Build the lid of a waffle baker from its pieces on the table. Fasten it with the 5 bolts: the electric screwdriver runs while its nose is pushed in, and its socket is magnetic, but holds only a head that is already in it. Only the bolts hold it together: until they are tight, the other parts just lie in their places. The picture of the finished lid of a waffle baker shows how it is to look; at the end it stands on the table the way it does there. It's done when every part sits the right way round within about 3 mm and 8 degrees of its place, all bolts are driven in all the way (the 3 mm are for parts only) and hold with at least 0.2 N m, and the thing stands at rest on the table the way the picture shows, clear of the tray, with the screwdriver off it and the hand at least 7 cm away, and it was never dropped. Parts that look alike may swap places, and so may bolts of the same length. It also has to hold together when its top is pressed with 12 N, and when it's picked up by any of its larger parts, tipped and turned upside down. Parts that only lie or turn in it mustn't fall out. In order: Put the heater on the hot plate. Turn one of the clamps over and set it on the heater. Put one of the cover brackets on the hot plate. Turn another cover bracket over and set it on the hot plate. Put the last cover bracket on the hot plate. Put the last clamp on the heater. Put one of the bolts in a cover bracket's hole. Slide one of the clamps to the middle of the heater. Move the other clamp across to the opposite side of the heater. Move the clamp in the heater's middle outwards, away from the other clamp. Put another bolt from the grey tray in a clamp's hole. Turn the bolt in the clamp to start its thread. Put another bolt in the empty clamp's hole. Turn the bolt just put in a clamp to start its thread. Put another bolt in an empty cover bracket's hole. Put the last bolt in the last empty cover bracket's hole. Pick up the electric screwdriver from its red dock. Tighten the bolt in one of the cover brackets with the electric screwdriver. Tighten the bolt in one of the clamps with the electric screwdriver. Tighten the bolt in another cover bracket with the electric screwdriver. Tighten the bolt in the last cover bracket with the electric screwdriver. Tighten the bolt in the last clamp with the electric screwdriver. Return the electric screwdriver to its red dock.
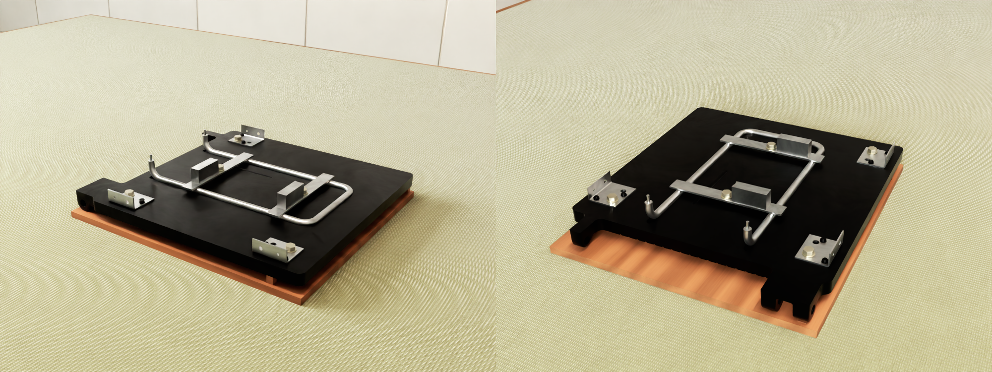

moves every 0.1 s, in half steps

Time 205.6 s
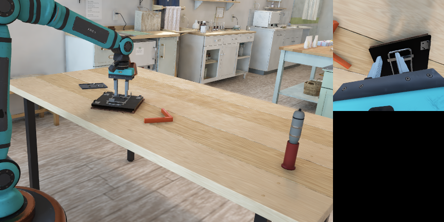C519 R460620631502600501401502515037

B499448500
B499459500
B500474500
hold
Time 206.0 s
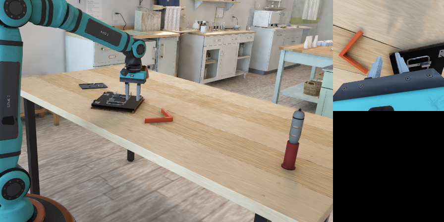C519 R473620619502600501401501515037

hold
hold
hold
hold
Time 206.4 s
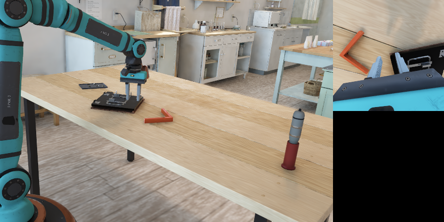C519 R473620619502600501401502515037

hold
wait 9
R496490505
R489476518500498500500
R476466539500494500500
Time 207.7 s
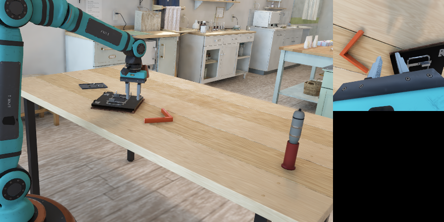C519 R473619620502600501401502515037

R460466561500492500500
R447474583500490500497
R439488597500488500507
R437496605500486500500
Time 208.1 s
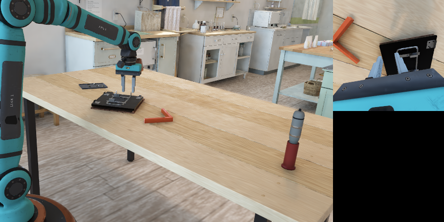C519 R465614633502600501400502509034

R437500605501486502500
R437498605501486502496
R433500604501488502500
R430500607502486501500
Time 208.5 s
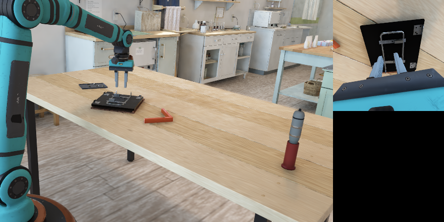C519 R454614652501600501400501500030

R430502607500486500500
R433500606500486500496
R435500606501488502500
R435498606501488502500
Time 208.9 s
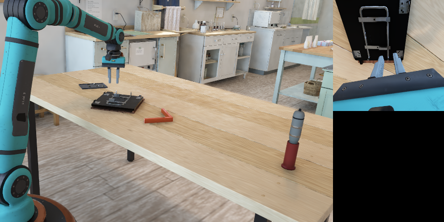C519 R442615671502600500400502492026

R434498608501486502500
R436500609502486501497
R437500607502486501507
R437502605500488500500
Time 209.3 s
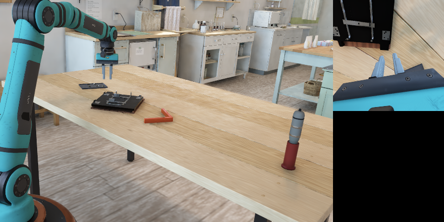C519 R431615691501600501401501484023

R437500607500488500500
R437502607502486501496
R437500607501486502500
R435498604501486502500
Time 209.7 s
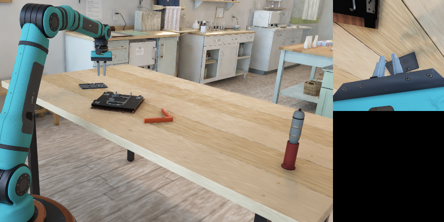C519 R421616708501600500403501477019

R435498604499488502500
R439500599500488500496
R443500592502488501500
R450504580502490501500
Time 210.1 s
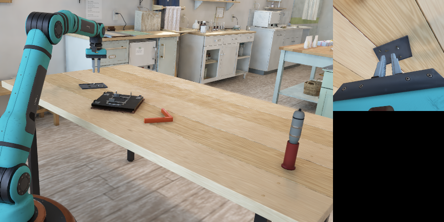C519 R409616728501600500405501468015

R459508565502492501500
R470514548500494500500
R481516530500494500500
R489514516
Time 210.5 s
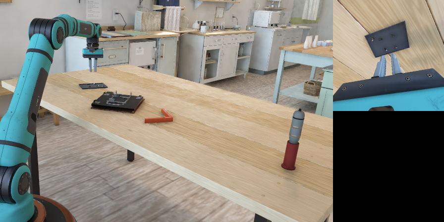C519 R403619738501600500407501464015

R494506507
hold
hold
hold
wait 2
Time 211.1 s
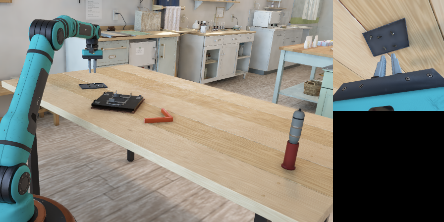C519 R402620739501600500407501463015

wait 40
R501492496502504501500
R500480494504518501500
R501472490506534502500
R499474487510552503500
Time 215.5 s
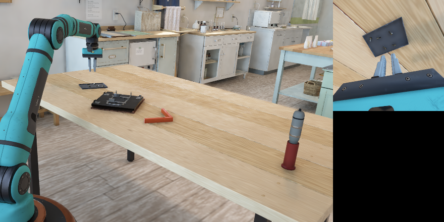C519 R402617739500600502403501476015

R500484485514560502500
R500496485518566501500
R498502485519566499500
R497506487519568497500
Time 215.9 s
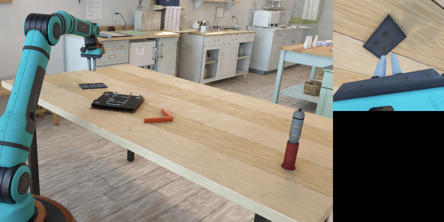C519 R402617736503599512401501515015

R496508486520566495500
R498510485521566493500
R499510483519566491500
R499508483518568488500
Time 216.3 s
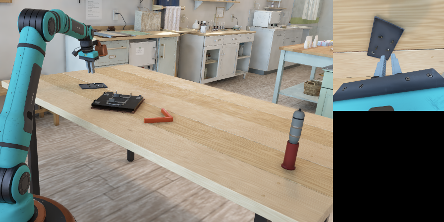C519 R402619734513597520416500554015

R496508484516568488500
R497506487515566485500
R498508485513566485500
R497508487511566482500
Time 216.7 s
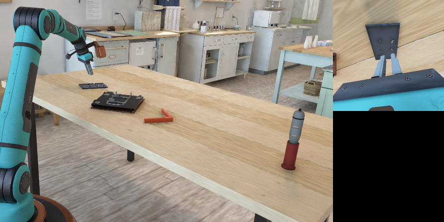C519 R402621732530593520444500583015

R500508485509568482500
R500508485507568481500
R500508485505568481500
R500508485504566480500
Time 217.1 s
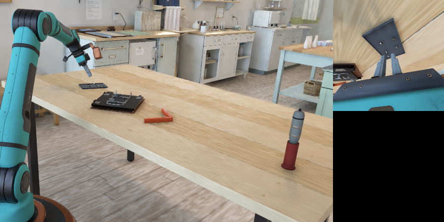C519 R402623730546588508483500598015

R499508483502566480500
R499508483500568479500
R501510484496568478500
R500512485494566477500
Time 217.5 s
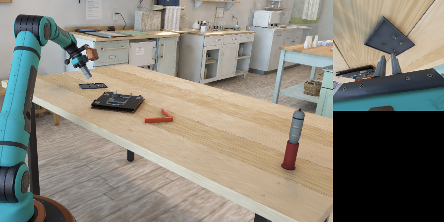C519 R402625728556582487523500597015

R498514485490564476500
R497516487487558473500
R499518489483548472500
R500518494482532474500
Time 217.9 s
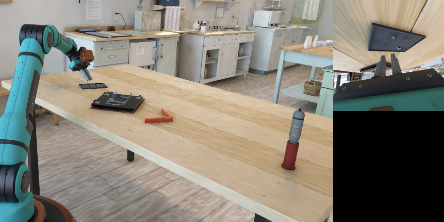C519 R401629726560570462554500584015

R500514494485520479500
hold
hold
hold
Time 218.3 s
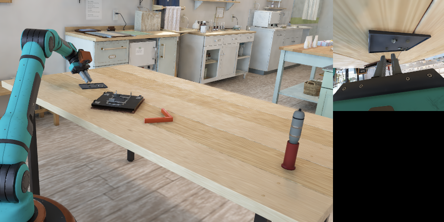C519 R401630725562564455559500581015

hold
hold
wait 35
R499508498
R499522498
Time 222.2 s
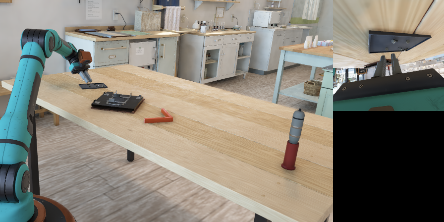C519 R401630725562564455559500581015

R499530498
R501528498
R501516498
hold
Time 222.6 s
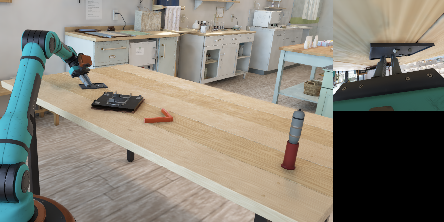C519 R401636726562564454559500581015

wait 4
R499498498
R498498499
hold
hold
